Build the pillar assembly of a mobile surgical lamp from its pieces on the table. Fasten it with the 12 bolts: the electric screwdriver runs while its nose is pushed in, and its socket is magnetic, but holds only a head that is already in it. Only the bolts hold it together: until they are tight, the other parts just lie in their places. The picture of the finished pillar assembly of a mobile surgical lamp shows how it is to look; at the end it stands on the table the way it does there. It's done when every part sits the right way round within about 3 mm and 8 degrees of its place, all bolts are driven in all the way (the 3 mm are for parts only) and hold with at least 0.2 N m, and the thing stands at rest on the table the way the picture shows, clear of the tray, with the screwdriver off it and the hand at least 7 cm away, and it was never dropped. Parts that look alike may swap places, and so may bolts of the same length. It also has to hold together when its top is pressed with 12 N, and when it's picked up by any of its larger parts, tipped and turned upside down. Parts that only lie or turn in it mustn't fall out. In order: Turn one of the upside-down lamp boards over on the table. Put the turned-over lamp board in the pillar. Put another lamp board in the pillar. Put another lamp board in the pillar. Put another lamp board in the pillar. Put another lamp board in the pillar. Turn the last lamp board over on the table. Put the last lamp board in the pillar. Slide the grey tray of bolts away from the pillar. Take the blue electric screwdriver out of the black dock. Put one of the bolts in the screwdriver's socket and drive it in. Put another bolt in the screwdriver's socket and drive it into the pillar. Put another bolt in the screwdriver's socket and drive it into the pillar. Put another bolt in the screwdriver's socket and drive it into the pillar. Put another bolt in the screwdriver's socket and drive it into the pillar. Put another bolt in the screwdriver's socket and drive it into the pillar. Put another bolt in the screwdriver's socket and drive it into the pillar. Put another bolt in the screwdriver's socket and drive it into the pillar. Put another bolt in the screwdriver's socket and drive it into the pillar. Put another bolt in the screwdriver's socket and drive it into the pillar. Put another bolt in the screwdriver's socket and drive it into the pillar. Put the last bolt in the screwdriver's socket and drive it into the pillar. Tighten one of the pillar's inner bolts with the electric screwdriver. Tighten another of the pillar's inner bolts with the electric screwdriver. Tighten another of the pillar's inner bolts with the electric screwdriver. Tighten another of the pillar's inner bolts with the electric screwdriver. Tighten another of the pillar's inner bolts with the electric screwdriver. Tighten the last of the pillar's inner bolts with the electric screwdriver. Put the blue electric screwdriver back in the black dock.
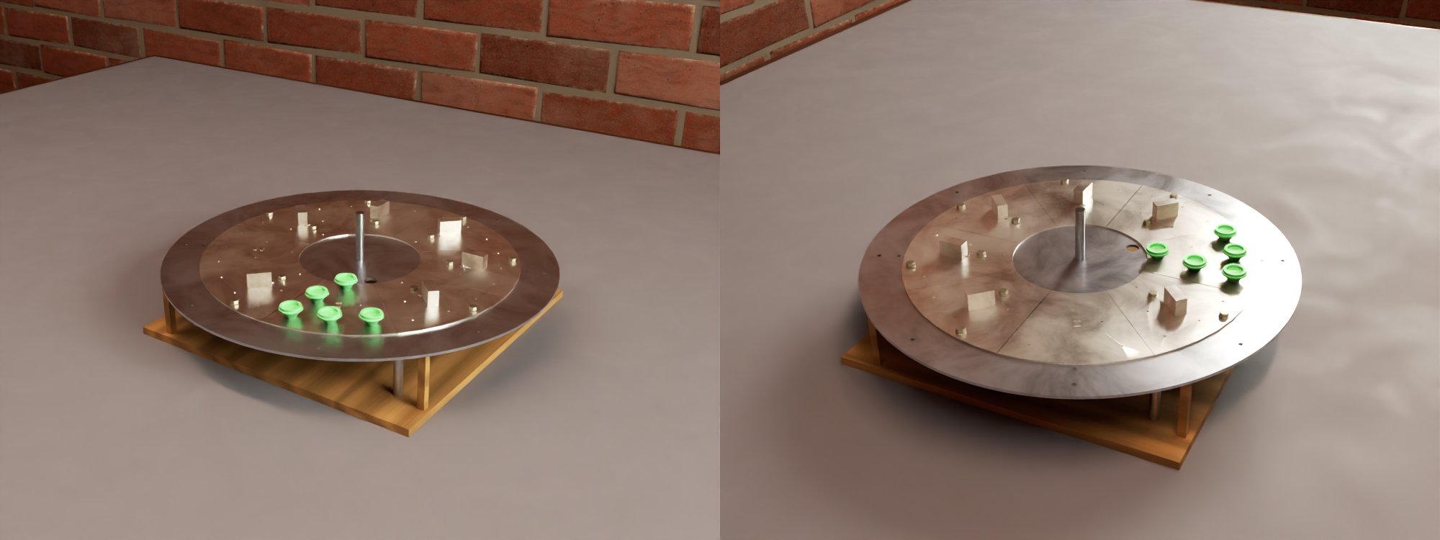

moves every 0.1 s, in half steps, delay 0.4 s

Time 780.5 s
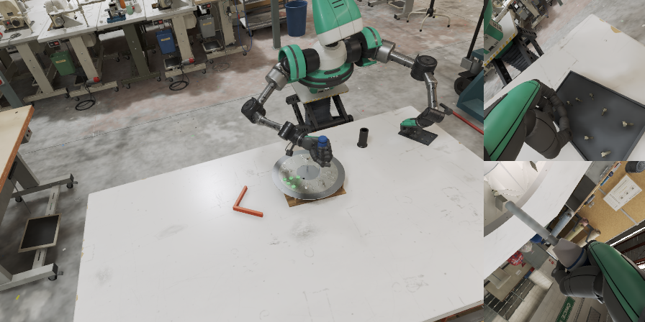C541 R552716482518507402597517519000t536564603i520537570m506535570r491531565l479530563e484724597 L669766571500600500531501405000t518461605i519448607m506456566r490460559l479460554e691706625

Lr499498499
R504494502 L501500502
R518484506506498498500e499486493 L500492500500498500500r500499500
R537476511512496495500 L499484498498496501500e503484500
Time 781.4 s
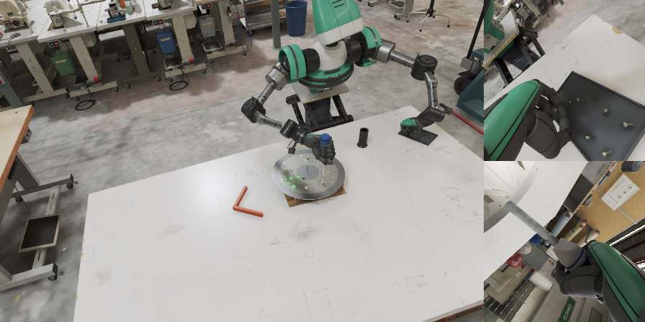C541 R558714483520512403597513522000t536564603i520537570m505535570r491531565l479530563e486721594 L668764571499600500534500406000t518461605i520448607m506455563r490457556l478458551e692704625

R596530516534484482500 L476498484490470513500
R598530518534484482500e562512472 L475500482489468515500
R597532521534484485500 L473500480489468515500
R599532519534484485500 L475500482487468513500
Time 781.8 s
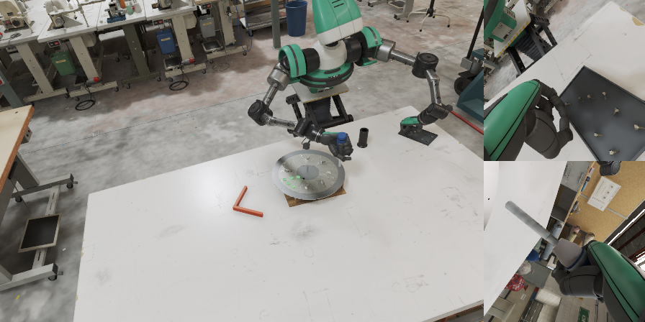C541 R576719487531529410595498532000t536564603i520537570m505535570r491531565l479530563e494723589 L665763568493600495547499412000t518461605i520448607m506455563r490457556l478458551e693704626

R601530518534484485500 L473500483486468511500t501495498
R600532521534484485500m501508488 L473502486486468511500
R599534525530486486500l500509484 L473500486486468511500
R593540534524490488500e566508498 L473500486485468510500
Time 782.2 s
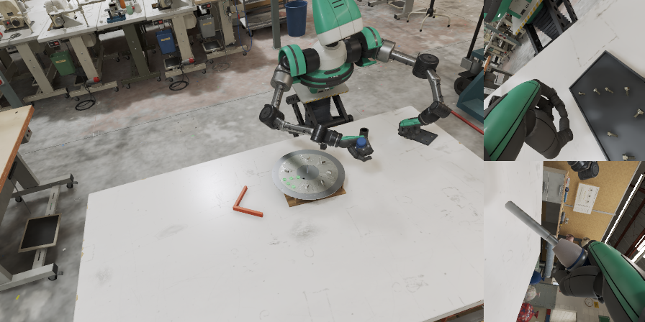C541 R597727491546545424589477540000t536564603i520537570m505535570r491531565l479530563e508727583 L659763564485598485566499425000t518461605i520448607m506455563r490457556l478458551e695706630

R587540542519492492500 L472500485485468510500
R579542546513494494500 L472500485484470508500
R575540547512496495500m500509488 L472498485484472508500
R564536543509496495500 L474500488485474507500i501506496
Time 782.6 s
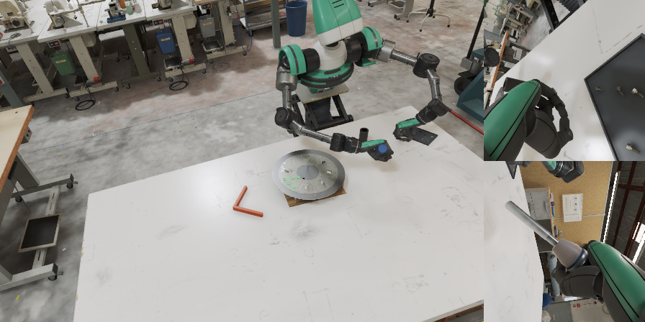C541 R620735496560555442580457542000t536564603i520537569m506535570r491531565l479530563e526728580 L653763560483594472582498443000t518461606i520448607m506455563r490457556l478458551e699709636

R553532539506496498500 L477500488487476506500
R538528536504498499500 L481504490489480506500t500496498
R525524534 L484506493491484505500
R514520530503500500500m499508489e495514509 L492510496
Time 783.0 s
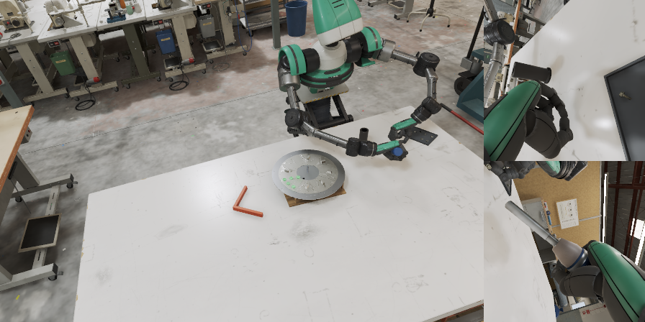C541 R638744506566558452575448540000t536564603i520537569m506535570r491531565l479530563e537732582 L647763555485589458593499464000t518461606i520448607m506455563r490457556l478458551e701710642

R508512525 L497510500497496500500
R501506514
L500502500
L500498500
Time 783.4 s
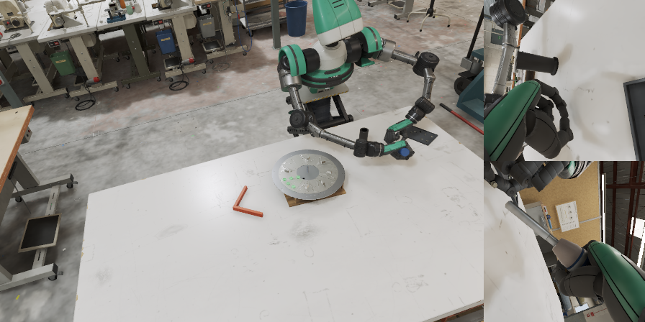C541 R647751514568558455574445540000t536564603i520537569m506535570r491531565l479530563e542736585 L643764553489585449598500479000t518461606i521449607m506455563r490457556l478458551e703712645

hold
hold
Lt501496498
L501500502
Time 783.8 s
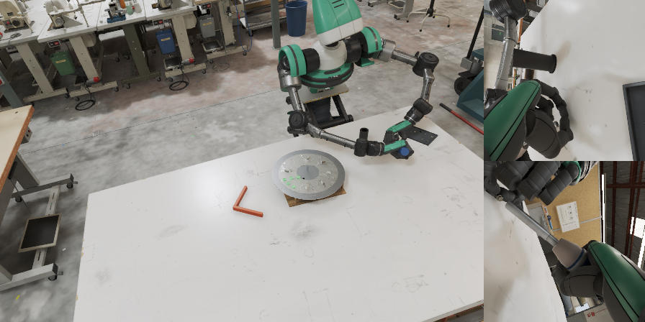C541 R648753517568559455574445539000t536564603i520537569m505535570r491531565l479530563e541738586 L643765552490585448598500480000t518461606i521449607m506455563r490457556l478458551e703712645

L500504500e500496497
L500506500
Rm500508488
hold
hold
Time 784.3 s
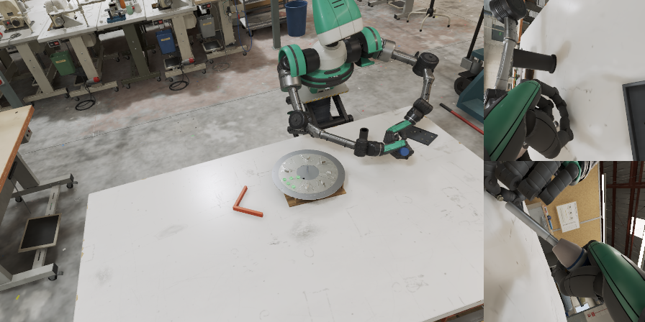C541 R648753517568559455574445539000t536564603i520537569m505535570r491531565l479530563e541738586 L643766552490585448598500480000t518461606i521449607m506455563r490457556l478458551e703712645

Ri501508488
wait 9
Rm501508488l499509484
hold
hold
hold
Ri501508487
hold
Rm500509489
hold
Rl500509484
hold
Rm499508488
hold
hold
hold
R501500502
R501504504
R501504507 Lt502496499
R499502506
R501500504m500508488
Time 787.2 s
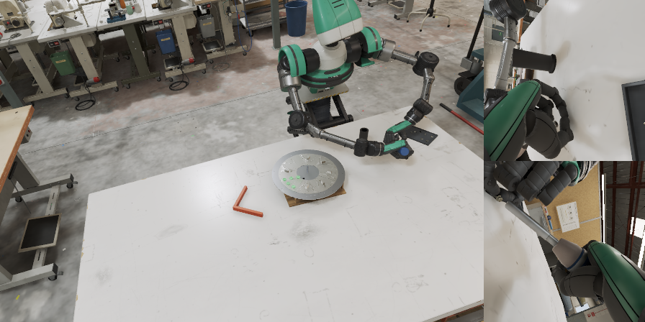C541 R648753517568559455574445539000t536564603i520537569m505535570r491531565l479530563e541738586 L643766552490585448598500480000t518461606i521449607m506455563r490457556l478458551e703712645

R501500504 Lt501495498
R501500504
R500502503
R500502503
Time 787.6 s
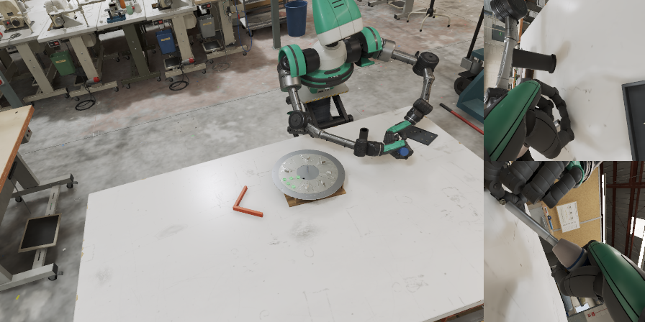C541 R649754518568559455574445539000t536564603i520537569m505535570r491531565l479530563e540738587 L643766552490585448598500480000t519462606i521449607m506455563r490457556l478458551e703712645

R503502503
R502502506
R502502506 L500504500
R504502507r500510487
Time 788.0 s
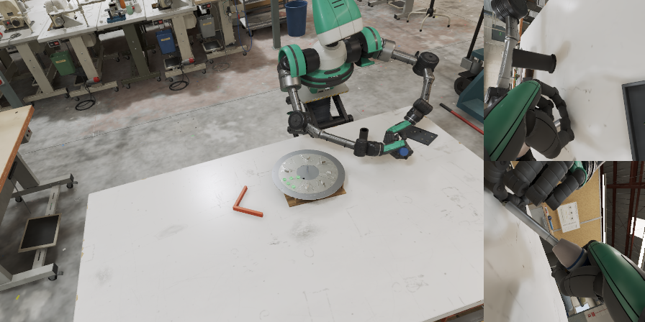C541 R649755519568559455574445539000t536564603i520537569m505535570r491531565l479530563e540739587 L643766552490585448598500480000t519462606i521449607m506455563r490457556l478458551e703712645

R502504509
R503504510
R504504507l499509484
Rm501508488
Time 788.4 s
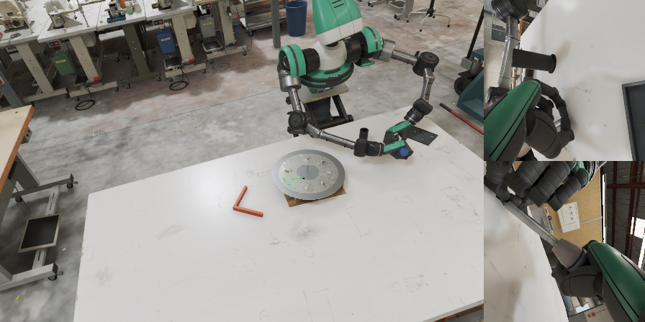C541 R649755519568559455574445539000t535564603i520537569m505535570r491531565l479530563e540739588 L643766552490585448598500480000t519462606i521449606m506455563r490457556l478458551e703712645

R501504507r499510487
R501500504 L500504500498500501500t499494497i499503500
R501496502l500509484
R502494499
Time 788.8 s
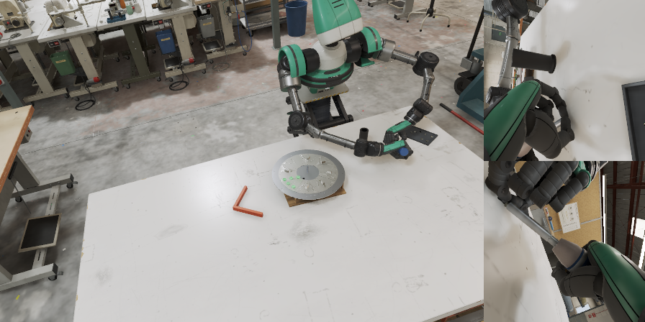C541 R649756520568559456573445540000t535564603i520537569m505535570r491531565l479530563e540739588 L643766552490585448598500480000t519462606i521449606m506455563r490457556l478458551e703712645

R499494498
R497492497500502500500m500508488 Lt500494497
R498492494
hold
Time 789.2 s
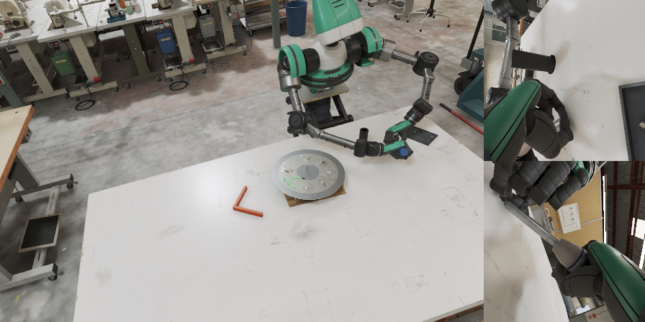C541 R649756519568559456573445540000t535564603i520537569m506535570r491531565l479530563e540739588 L643766553489585448598500480000t518461606i520450606m506455563r490457556l478458551e703712646

Rr498509487 Li501503499
L497506497
Rm499508488
L499504498i500504499
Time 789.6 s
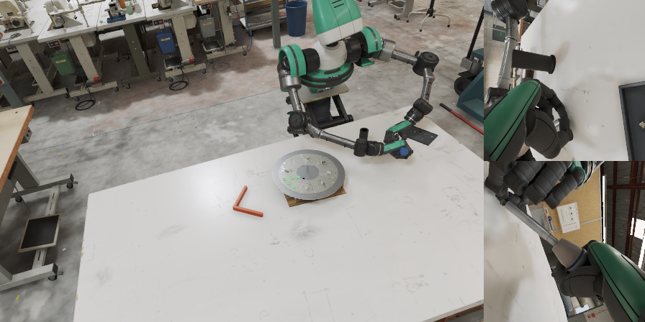C541 R649755519568558455573445540000t535564603i520537569m506535570r491531565l479530563e540739587 L643766553489585448598500480000t518461605i520450606m506455563r490457556l478458551e703712646

hold
R499498498
R497496497
R498494494r499510487
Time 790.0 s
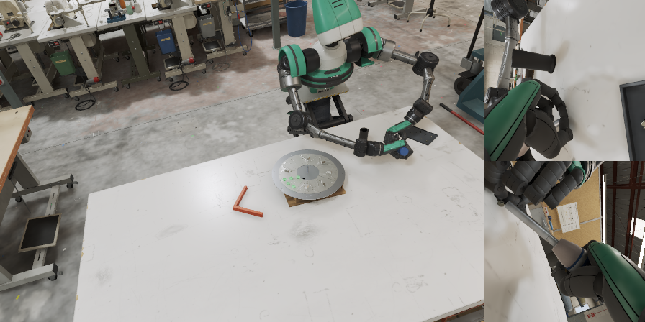C541 R649755519568558455574445540000t535564603i520537569m505535570r491531565l479530563e540739587 L643766552489584448598500480000t518461605i521450606m506455563r490457556l478458551e703712645

R498494494
R499494496 Lt501494498
hold
Rm500509489
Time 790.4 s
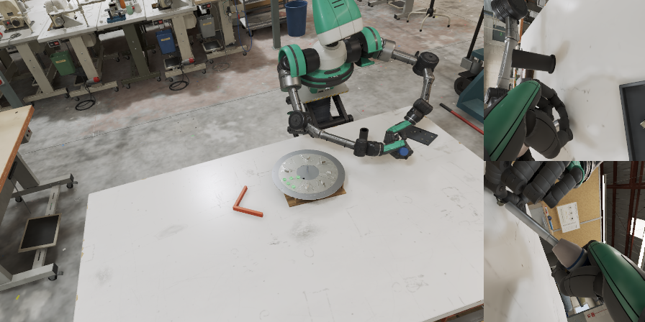C541 R648754518568558455574445540000t535564603i520537569m505535570r491531565l479530563e540739587 L643766552489585448598500480000t518461605i520451606m506455563r490457556l478458551e703712646

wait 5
Rm501508488
Rr500510487
hold
R499496496
R496486483 Lt500496498i500501499m500500502r500501502l500501501
R487472469498500501500m500508488 Lt500501500i499495501m500501506r500501503l501503503
R469454466493502504500r499510487 Lt500505501i498491502m500501509r500502508l501502507
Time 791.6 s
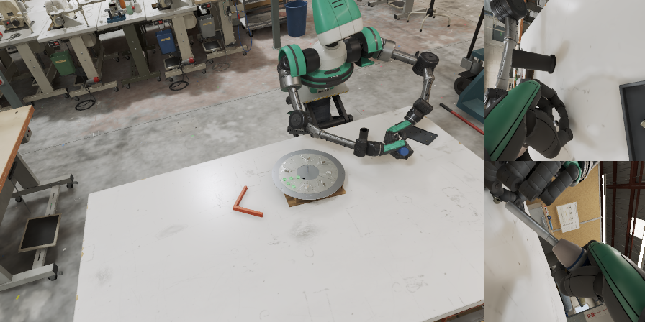C541 R648754517568558455574445540000t535564603i520537569m506535570r491531565l479530563e541738587 L643766552489585448598500480000t518461606i520450606m506455563r490457556l478458551e703712646

R450442468487504506500e457478479 Li498490502m500501505r500502507
R437434474481504508500 Lt500505501i498491502m500500502l500500504
R429432483476504509500 Lt500504501i499493502m500500502r500500502l500500502
R424434496469506510500i502508487m499508488r498509487 Li499495502r500500502
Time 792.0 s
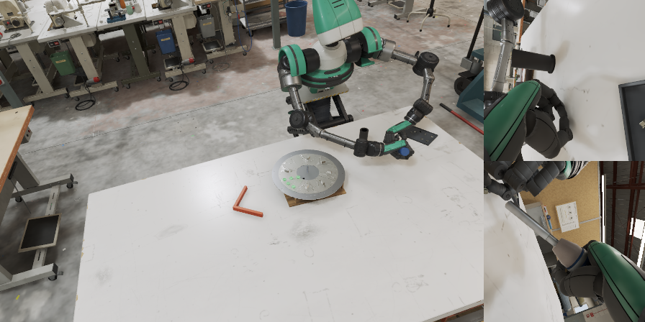C541 R647750513568558454574446540000t535564603i520537569m506535570r491531565l479530563e542736585 L643766552489585448598500480000t518461605i520448606m506456567r490458559l479461553e703712646

R420440507463506512500e407488504 L498500501t500503502m500500502
R417448516460508515500 L498488501t501500500i500500501m500500502
R415452523456508516500 L497472497504500499500t501496499i501503499m500500499r500500498l500500498
R415452526453508515500 L494458484516500497500t501493497i501507497m500500497r500500497
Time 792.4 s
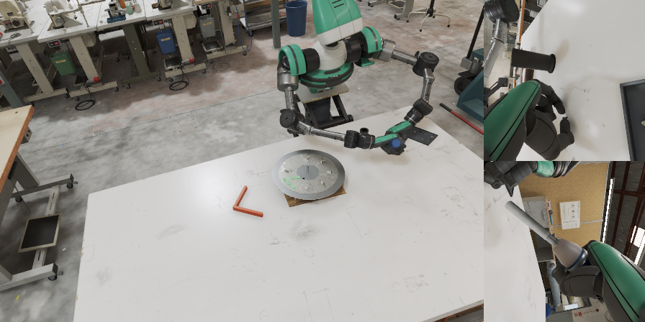C541 R632736508563553443578457545000t535564603i520537569m506535570r491531565l479530563e530732582 L643766552489585448598500480002t517465605i518440607m506457572r490459565l479461559e703712645

R415452526453510515500 L491456471529500494500r500500497l501500497
R412454526456510516500e408468537 L490460456542500491500t499503502i499498502m500500502r500500502l500500502
R414452525457508514500 L490468451548500489500m500500502r500500502l500500502
R427446519463506512500 L490472454545500489500t499504502m500500502r500500502
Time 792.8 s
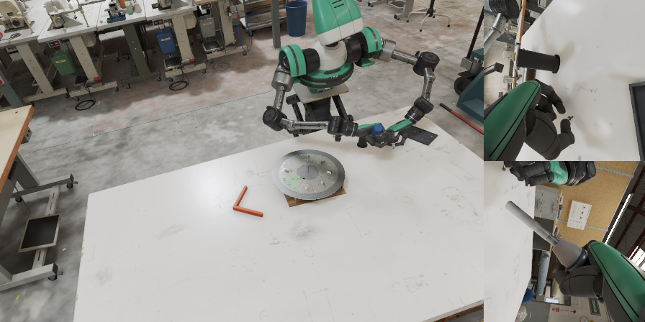C541 R614724511554538425584481551000t536564603i520537569m505535569r491531565l479530563e509730584 L643762551489586450598501480000t518464605i519441607m506457573r490460565l479461558e703711645

R444446510475506510500 L491478461539500491500m500500502l500500501
R463456502487504506500i501508488m500508489 L493482470530500493500
R479472499494502502500r499510487 L495488478522500495500
R490486500 L497494490512500495500
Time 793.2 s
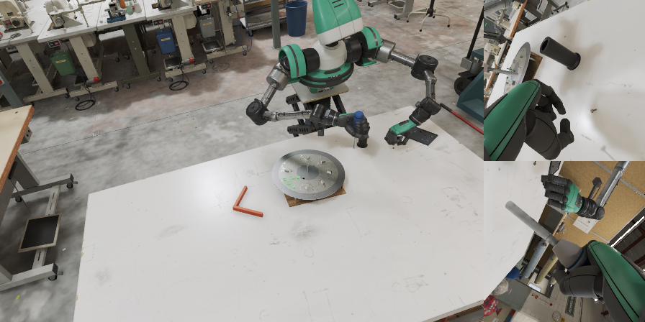C541 R596713516546515412588506547000t536564603i520537569m505535569r491531565l479530563e490724592 L641755543495598479598501480001t517465607i518441608m507457573r490460565l479461559e693706627

hold
L501500502
hold
hold
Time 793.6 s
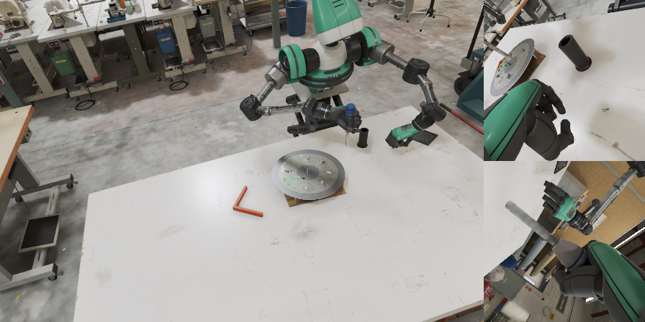C541 R589705516543508410589514544000t536564603i520537569m505535569r491531565l479530563e483719596 L640752538499600499598501480002t517465607i518440608m507457574r490460566l479461560e677702612

hold
hold
hold
hold
hold
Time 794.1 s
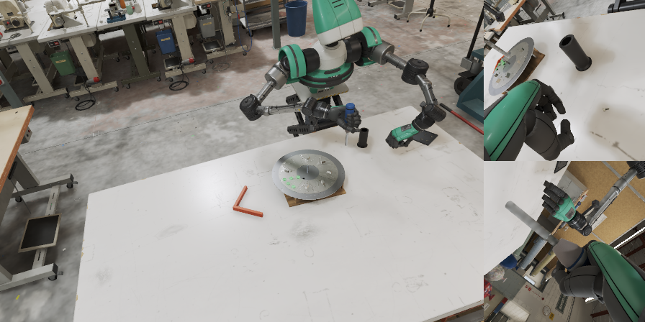C541 R589705516543508410589514544000t536564603i520537569m505535569r491531565l479530563e482719596 L640752538500600500598500480002t517465607i518440608m507457574r490460566l479461560e675701611

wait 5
Rm501508489
Ri501507487
hold
hold
hold
Rm500508489
hold
hold
Rl499509485
Ri500508488m499509489r499510487
hold
L501506507
Rm500508489 L502518522500504500500
L505532535500508500500e532512523
Ri501507488 L506542545500508500500
L507542543500508500500
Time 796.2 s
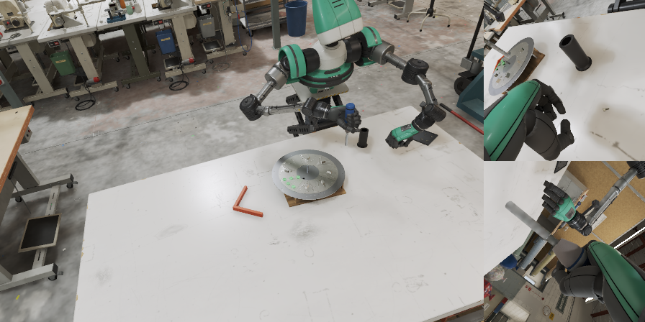C541 R589705516543508410589514544000t535564603i519537569m505535570r491531565l479530563e482719596 L640752538500600500598500480002t517465607i518440608m507457574r490460566l479461560e675702611

Rl500509485 L505532535501506502500
R498498501 L504518523501504502500
L502508512
Ri501507488
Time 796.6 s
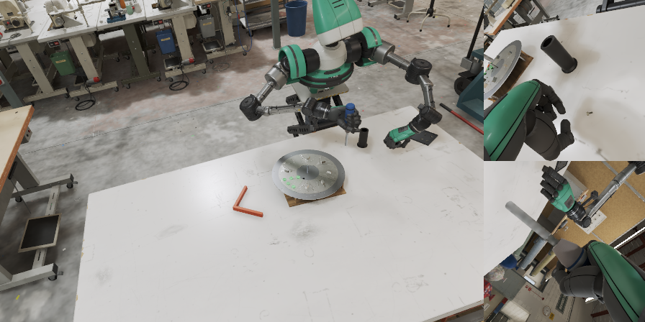C541 R589705516543508410589514544000t535564603i519537569m505535570r491531565l479530563e482719596 L641760546500600500597500475002t517465607i518440608m507457574r490460566l479461560e681704615

hold
hold
hold
Ri502507488m500508488
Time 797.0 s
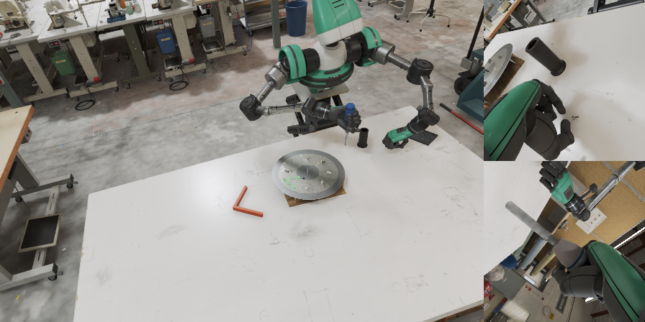C541 R588705516543508410589514544000t535564603i520537569m505535570r491531565l479530563e482719596 L641764550500600500596500473002t517465607i518440608m507457574r490460566l479461560e685707619

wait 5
L501500504
L505504512500502500500
Ri501507488 L506508516
L504510515500502500500
L502512509
L501512504
L500508503
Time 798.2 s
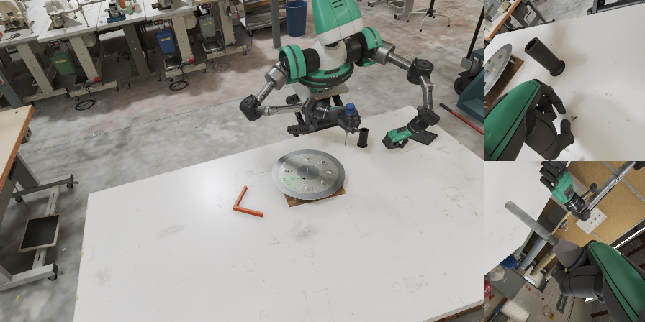C541 R588705516543508410589514544000t536564603i520537569m505535569r491531565l479530563e482719596 L642764551500600500596500472002t517465607i518440608m507457574r490460566l479461560e685707619

hold
Rl499509485 L501502502
hold
hold
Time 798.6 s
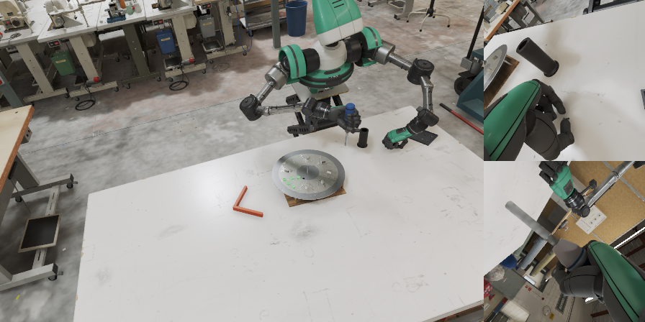C541 R588705516543508410589514544000t536564602i520537569m505535569r491531565l479530563e482719596 L642767553500600500596500471002t517465607i518440608m507457574r490460566l479461560e686709621

hold
Lt500496500i500504500
Lt500495500i500505500
Ri500508488
Li500505500
Lt500504500i500501500
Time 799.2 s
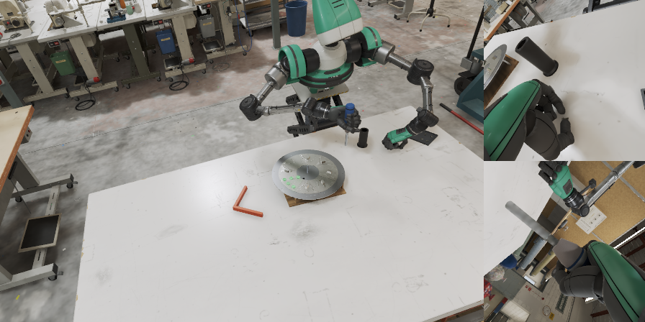C541 R588705516543508410589514544000t536564603i520537569m505535569r491531565l479530563e482719596 L642767553500600500596501471002t517465607i518440608m507457574r490460566l479461560e686709621

Rl500509485 Lt500501498i500502498m500500499r500500499l500500499
Lt501498497i501504497m500500497r500500497l501500497
Lt501494497i501506498
Ri501507487 Lm500500497r500500497l501500497
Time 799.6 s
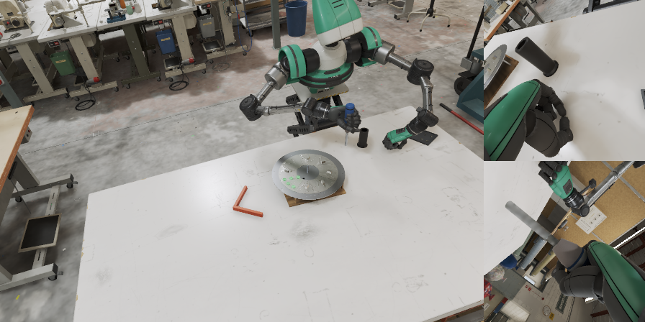C541 R588705516543508410589514544000t535564603i519537569m505535569r491531565l479530563e482719596 L642767553499600500596501471000t517461607i519444608m507457574r490460566l479461560e686709621

Li501505498m500500497r500500497
Lt500496499i501504498m500500497l500500498
L500498500m500500497r500500497l500500498
Ri502507488 Lm500500497l500499498
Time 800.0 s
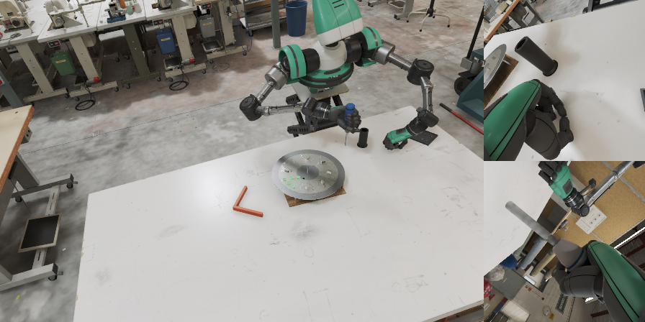C541 R589705516543508410589514544000t535564603i519537569m505535569r491531565l479530563e482719596 L642767553500600500596501471000t518462605i519446607m507457572r490460563l479461557e686709621

Lt500496498i500505498m500500497r500499497l500499498
Lm500500497l500499498
Lm500500497r500499498l500499498
Lt501495498i501505497m500499498r500499499
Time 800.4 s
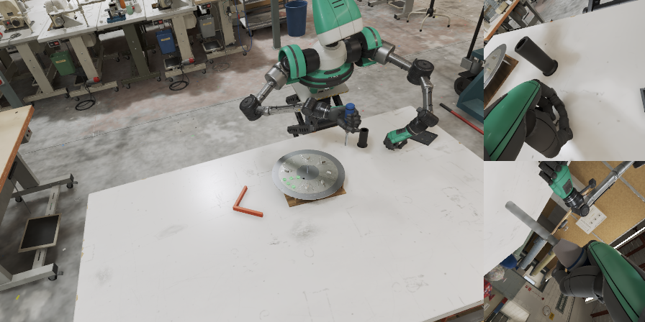C541 R588705516543508410589514544000t535564603i520537569m505535569r491531565l479530563e482719596 L643767553500600500596500471000t518460605i520448607m507457568r490460560l479461555e686709621

Rl499509485 Lr500499499l500499499
hold
Lt501497498i501503498m500500501r499500501l500500501
Ri501508488 Lt500502500i500497500m500500504r500501504l501501503
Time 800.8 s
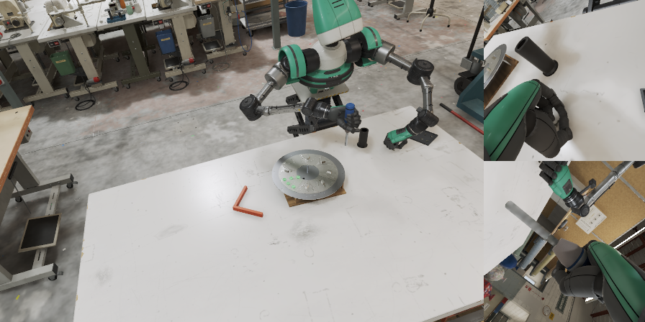C541 R588705516543508410589514544000t536564603i520537569m505535569r491531565l479530563e482719596 L643767553500600500596500471000t518460605i519449607m507457564r490459557l479459552e686709621

Lt500505501i499492501m499501509r500501508l501502507
Lt500506501i499492501m499501509r500501507
Li499495501m500500503
Li499497501m500500502r500500502l500500502
Lm500500502
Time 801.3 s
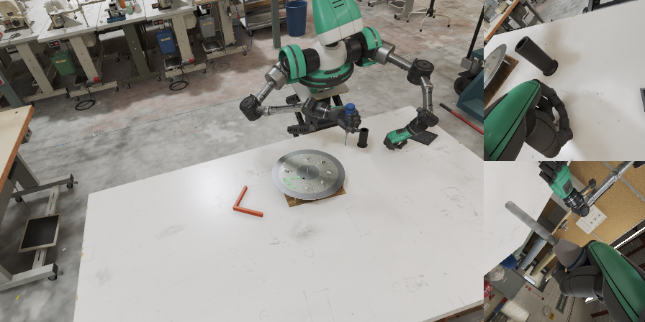C541 R588705516543508410589514544000t536564603i520537569m505535569r491531565l479530563e482719596 L643767553500600500596500471000t518460605i520447607m507456566r490459559l479459553e686709621

Rl500509485 Li499498501r500500501
hold
L498496501
L498490501
L500484500
L498480491i500501499
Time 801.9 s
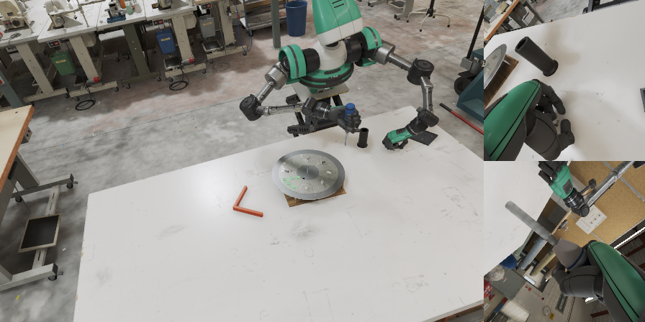C541 R589705516543508410589514544000t535564603i520537569m505535569r491531565l479530563e482719596 L643767553500600500596500471002t518466606i518440608m506457574r490460566l479461559e686709621

L495480481
L494488484
L496496493
hold
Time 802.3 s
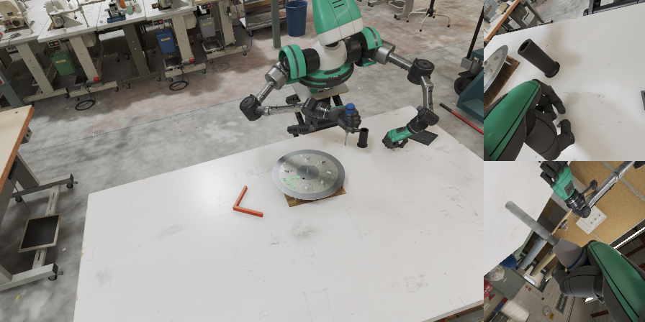C541 R589705516543508410589514544000t535564603i520537569m505535569r491531565l479530563e482719596 L642764552500600500596500471003t518466606i518440608m506457574r490460566l479461559e686708620

Rl499509485
L500498503
hold
hold
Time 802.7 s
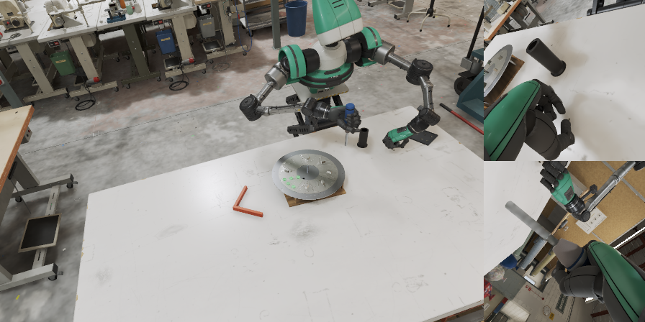C541 R588705516543508410589514544000t535564603i520537569m505535569r491531565l479530563e482719596 L642763549500600500596500471002t518466606i518440608m506457574r490460566l479461559e684707618

Ri500508488
hold
hold
hold
Ri501507488
hold
hold
hold
hold
Rl500509485
hold
Ri502507488
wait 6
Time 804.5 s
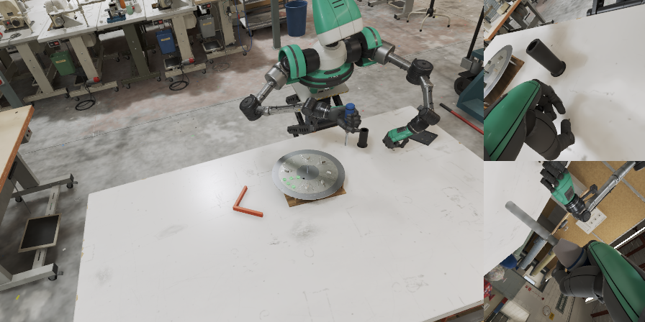C541 R589705516543508410589514544000t535564603i519537569m505535569r490531565l479530563e482719596 L642763550500600500596500471002t518466606i518440608m506457574r490460566l479461559e684707619

Rm500508489
hold
Ri501507488
hold
hold
hold
Rl499509485
Rr498509488
hold
hold
hold
hold
hold
hold
Ri500508488
Rr499510487
hold
hold
Rl500509485
Ri501507488
hold
hold
hold
hold
Ri502507488r499510487
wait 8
Ri501508488
hold
hold
hold
hold
hold
hold
hold
Rl499509485
Rr500510487 L499496496
L493488482
L490478469
L488470461
L487468459
Rr499509487 L488472463
L491480474
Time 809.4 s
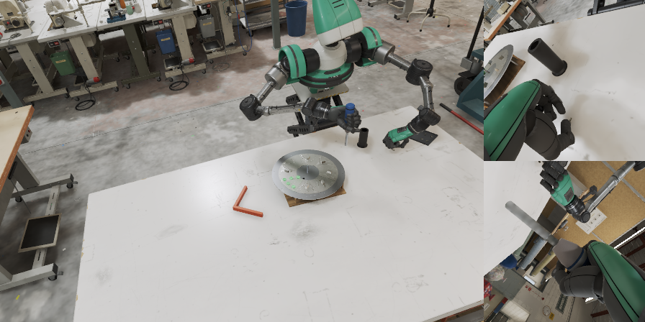C541 R589705516543508410589514544000t535564603i520537569m506535569r491531565l479530563e482719596 L641761547499600500596501471002t518466606i518440608m506457574r490460566l479461559e681706615

Rl500509485 L495490488
hold
Rm500508488
Rr498509487
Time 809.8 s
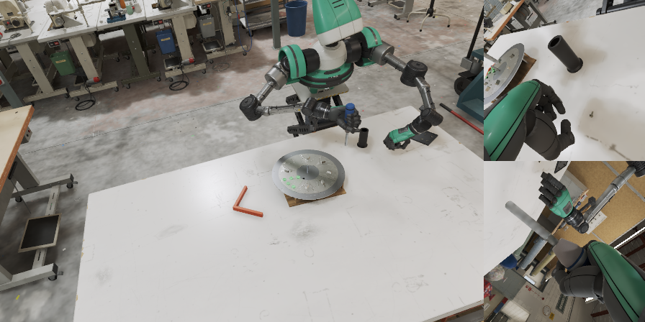C541 R588705516543508410589514544000t535564603i520537569m506535569r491531565l479530563e482719596 L638755539499600501596501471002t518466606i518440608m506457574r490460566l479461559e671703609

hold
hold
hold
hold
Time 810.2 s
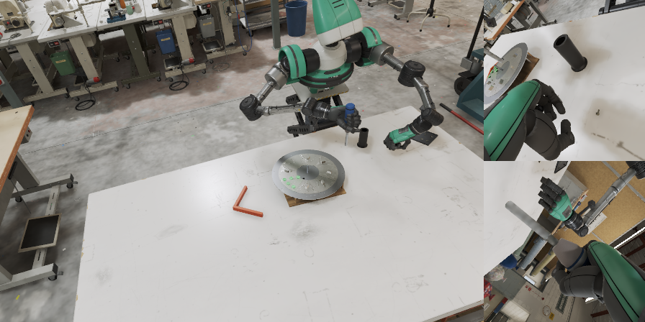C541 R589705516543508410589514544000t535564603i520537569m506535569r491531565l479530563e482719596 L638755538500600500596500471002t518466606i518440608m506457574r490460566l479461559e671703609

Rl499509485
Ri501508488
hold
Rr499510487
hold
hold
hold
hold
hold
hold
Rl500509485
Rm500508489
hold
hold
hold
Rr499510487
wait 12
Rm499508489 L501500502500496500500
L504506507500484500500
Rl499509485 L507512512500470500500
L511516517500456500500e569510546
L512520521500446500500
Rm500508489 L513520523498442501500
L512520521498442501500
